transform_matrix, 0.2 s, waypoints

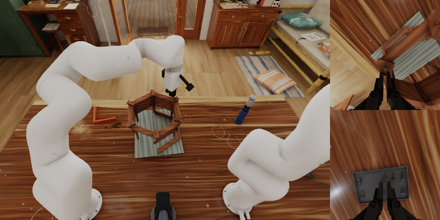R 227 -684 62, 6 19 -98, 94 -33 -1, 8. L 513 -64 228, 0 0 -100, -79 62 0, 6. Camera -83 -3 804, 64 -2 -77, -4 -100 0
right matrix: 0.325 0.944 0.062 0.227 0.924 -0.330 0.194 -0.684 0.203 -0.005 -0.979 0.062; gripper: 0.008
left matrix: -0.616 -0.788 -0.001 0.513 -0.788 0.616 0.001 -0.064 0.000 0.001 -1.000 0.228; gripper: 0.006

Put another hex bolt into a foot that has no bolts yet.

right matrix: 0.276 0.960 0.052 0.231 0.939 -0.281 0.197 -0.670 0.203 -0.005 -0.979 0.048; gripper: 0.009
left matrix: -0.616 -0.788 0.000 0.513 -0.788 0.616 0.000 -0.064 0.000 0.000 -1.000 0.226; gripper: 0.000
